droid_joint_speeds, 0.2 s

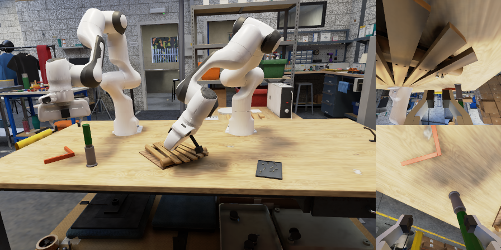R joints 46 2 -56 143 3 36 -46, 521 -441 179, 1 0 -100, -56 83 0, 80. L joints -20 41 48 124 11 25 -99, 533 30 86, -19 -53 -83, 94 -34 0, 12. Camera 1460 197 436, -96 -11 -26, -10 99 -4

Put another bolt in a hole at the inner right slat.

[0.00, 0.00, 0.00, 0.00, 0.00, 0.00, 0.00, 0.01, -0.22, -0.31, 0.26, 0.06, 0.11, 0.24, 0.08, 0.85]
